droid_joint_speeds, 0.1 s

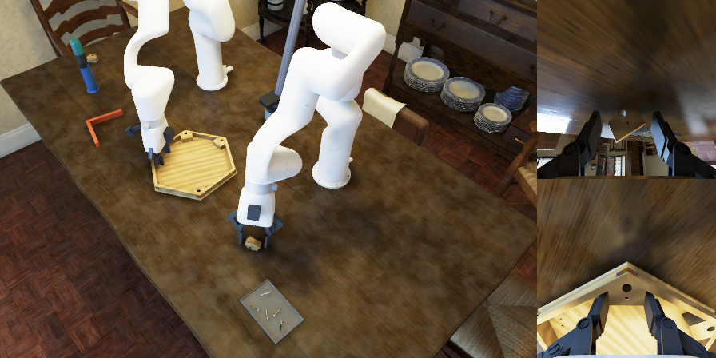R joints 12 18 20 132 -12 32 96, 443 -89 33, 0 -1 -100, -82 -57 0, 47. L joints 14 3 -20 155 -103 15 -47, 423 365 30, 39 31 -87, -63 78 0, 66. Camera 828 886 1084, -42 -48 -77, -75 66 0

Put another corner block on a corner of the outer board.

[0.00, 0.00, 0.00, 0.00, 0.00, 0.00, 0.00, 0.47, 0.00, 0.01, 0.00, 0.00, -0.04, 0.00, 0.04, 0.62]
